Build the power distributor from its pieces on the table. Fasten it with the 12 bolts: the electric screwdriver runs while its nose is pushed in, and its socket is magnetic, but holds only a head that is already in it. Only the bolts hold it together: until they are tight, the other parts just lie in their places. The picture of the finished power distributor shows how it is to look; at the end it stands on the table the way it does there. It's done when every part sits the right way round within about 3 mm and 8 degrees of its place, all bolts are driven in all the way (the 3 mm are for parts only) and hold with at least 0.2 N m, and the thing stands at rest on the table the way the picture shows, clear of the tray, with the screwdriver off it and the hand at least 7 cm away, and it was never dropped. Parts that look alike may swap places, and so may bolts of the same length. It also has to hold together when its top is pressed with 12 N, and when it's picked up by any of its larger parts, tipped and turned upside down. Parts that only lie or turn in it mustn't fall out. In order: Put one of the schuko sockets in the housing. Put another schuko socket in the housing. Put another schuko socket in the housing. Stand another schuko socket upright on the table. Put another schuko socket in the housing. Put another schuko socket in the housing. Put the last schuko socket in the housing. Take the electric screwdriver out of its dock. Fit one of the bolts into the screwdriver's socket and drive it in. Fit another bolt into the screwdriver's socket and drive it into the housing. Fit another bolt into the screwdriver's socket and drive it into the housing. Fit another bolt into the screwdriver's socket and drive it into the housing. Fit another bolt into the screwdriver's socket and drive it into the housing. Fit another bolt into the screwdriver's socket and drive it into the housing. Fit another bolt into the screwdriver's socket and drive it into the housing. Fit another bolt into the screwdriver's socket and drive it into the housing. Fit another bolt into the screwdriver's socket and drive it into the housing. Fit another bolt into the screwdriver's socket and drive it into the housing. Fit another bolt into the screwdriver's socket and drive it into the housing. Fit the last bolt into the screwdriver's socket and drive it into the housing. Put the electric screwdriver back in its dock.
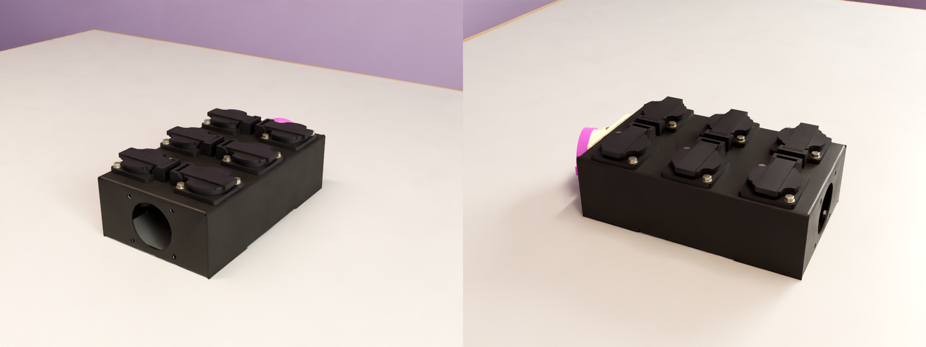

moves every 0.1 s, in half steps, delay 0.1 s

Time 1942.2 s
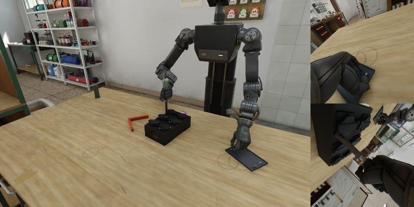C525 R502601481423514438564519425000t530553586i517530559m505526562r493523559l482523558e513596598 L583644421466594506515499599008t514476590i515446592m505463563r492466555l482467550e641605505

L494508502
L498510501
L500510500500500500500
L500508500
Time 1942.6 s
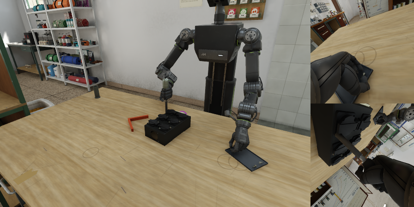C525 R502601481423514438564519425000t530553586i517530559m505526562r493523559l482523558e513596598 L582646421465594505514500599008t514476590i515446592m505463563r492466555l482467550e642605505

L500506500
L501506502
R501498502 L501498502
Lt500500501
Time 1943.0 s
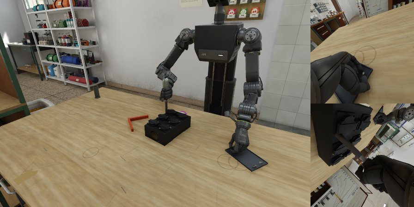C525 R502601481423514438564519425000t530553586i517530559m505526562r493523559l482523558e513596598 L582646420465594505514500599008t515475590i515446592m505463563r492466555l482467550e642605505

Ri500507488
Lt500500501
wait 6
L500500500
L500500497
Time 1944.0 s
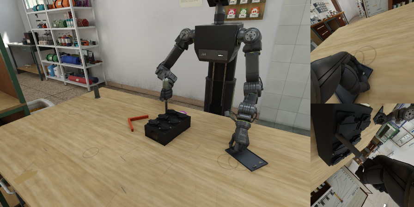C525 R502601481423514438564519425000t530553586i517530559m505526562r493523559l482523558e513596598 L582646420465594505514500599008t515475591i515446592m505463563r492466555l482467550e642605505

L501498494
L500498493
L500498490t499501500
L498500491
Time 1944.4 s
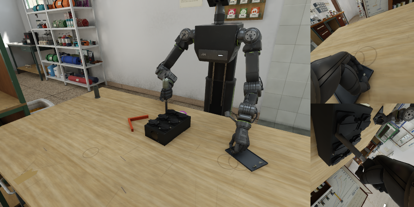C525 R502601481423514438564519425000t530553586i517530559m505526562r493523559l482523558e513596598 L582646419465594505514500599008t515476591i515446592m505463563r492466555l482467550e641604504

L500500493t500500499
L500500493
L500498493
L498498491
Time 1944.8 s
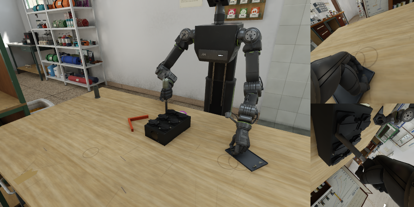C525 R502601481423514438564519425000t530553586i517530559m505526562r493523559l482523558e513596598 L582646417465594505514500599008t514476590i515446592m505463563r492466555l482467550e640604502

L498498491t500500501
L498500491
hold
L500498497
